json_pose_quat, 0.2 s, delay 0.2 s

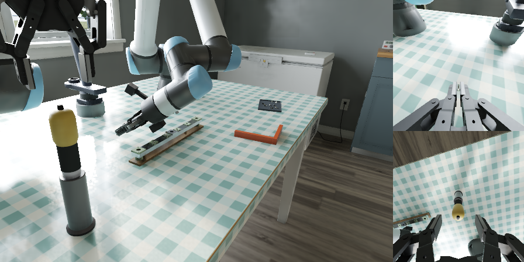R 508 -393 276, -1 0 -100, -26 -97 0, 63. L 275 -89 35, -76 -28 -58, -35 94 0, 6. Camera 843 -585 342, -49 78 -39, 84 54 3
{"right": {"position": [0.508, -0.393, 0.276], "rotation": [0.001, -0.991, 0.132, 0.003], "gripper": 0.063}, "left": {"position": [0.275, -0.089, 0.035], "rotation": [0.450, 0.156, -0.875, 0.081], "gripper": 0.006}}

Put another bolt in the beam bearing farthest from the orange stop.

{"right": {"position": [0.508, -0.393, 0.277], "rotation": [0.002, -0.991, 0.132, 0.004]}, "left": {"position": [0.275, -0.089, 0.037], "rotation": [0.451, 0.155, -0.875, 0.081], "gripper": 0.000}}
